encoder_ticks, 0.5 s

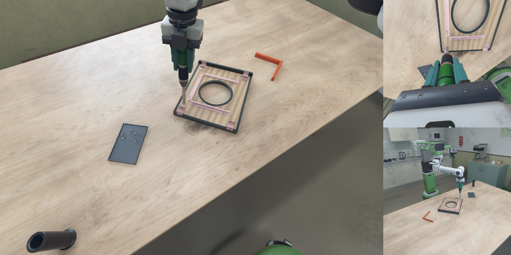R joints 47 94 -97 80 -82 84 76, 865 -34 211, -3 4 -100, -69 -72 -1, 31. Torso joints 402. Base. Head -31 59. Camera 500 160 547, 44 -27 -86, -52 -85 0
2578,3113,947,2957,1111,3003,2916,31,402,0,0,2048,1692,2721

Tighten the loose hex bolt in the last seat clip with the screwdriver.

2578,3104,940,2957,1103,2994,2916,0,402,0,0,2048,1692,2721
